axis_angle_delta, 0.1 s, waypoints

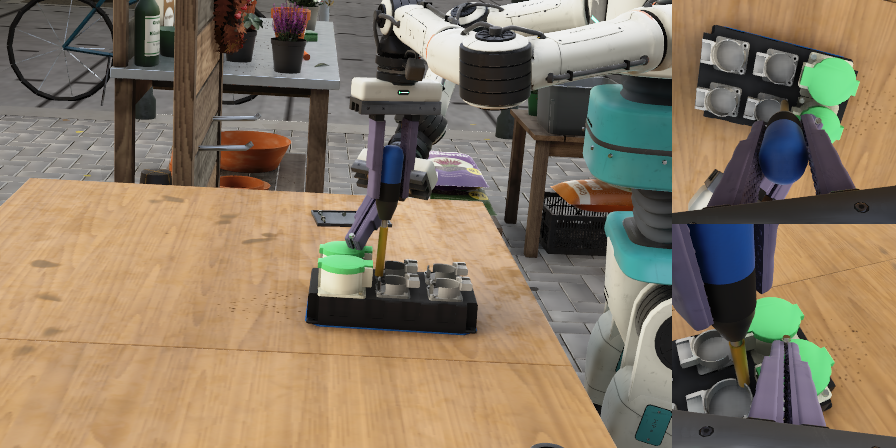R 483 135 867, 32 74 -59, 92 -40 0, 3. L 439 147 953, 1 1 -100, 88 47 2, 36. Base. Camera 336 1789 1363, 10 -96 -27, -99 -12 6

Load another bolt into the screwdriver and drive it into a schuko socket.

right position: -0.2 -0.4 -2.2; rotation: -0.92 0.27 -0.30 2.5; gripper: 0.0
left position: -0.2 -0.9 0.8; rotation: 0.88 -0.47 0.00 3.8; gripper: 2.6
base: 0.0 0.0 0.0
